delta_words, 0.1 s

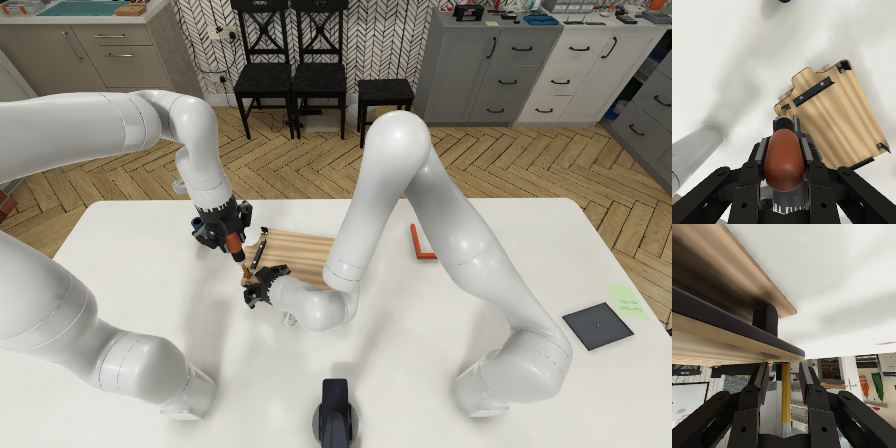R -208 714 391, -62 59 51, -64 0 -77, 35. L -238 562 414, -1 100 0, 71 0 71, 34. Camera 1581, 0 77 63, 100 0 0

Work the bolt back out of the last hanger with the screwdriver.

R down 2 tipaway 0 close 1 L right 1 away 1 tipaway 0 close 34
